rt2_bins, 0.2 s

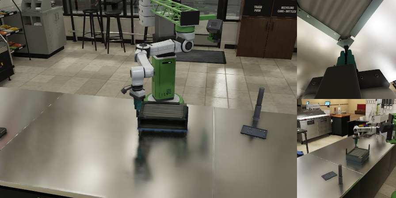R 757 -488 152, 0 0 -100, 93 38 0, 9. Base. Camera 2193 -878 965, -85 27 -45, 31 95 -1

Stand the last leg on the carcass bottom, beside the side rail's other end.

0 129 130 126 131 128 128 255 128 128 128
